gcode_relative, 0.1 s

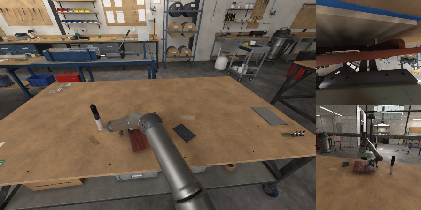R 691 211 813, 54 -76 -36, 81 58 0, 6. Base. Camera 19 142 1455, 80 -7 -60, -9 -100 0

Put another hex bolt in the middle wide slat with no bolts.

G91 G1 X0.0 Y0.0 Z0.0 A0.0 B0.0 C0.0 S21.0
